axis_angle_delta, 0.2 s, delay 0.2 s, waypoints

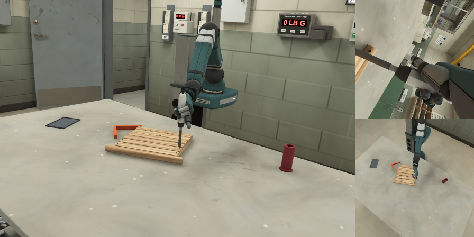R 296 -705 165, -28 -90 -34, 94 -33 11, 0, tips 65 96 79, 21 32 68, 4 34 60. Base. Camera 977 -1580 501, -57 77 -29, 79 60 6

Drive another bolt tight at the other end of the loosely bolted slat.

position: 0.0 0.0 -0.2; rotation: 0.49 0.45 -0.75 0.4; thumb: -0.1 0.0 0.1; index: 0.0 0.2 -0.4; middle: 0.1 0.5 -0.6
base: 0.0 0.0 0.0
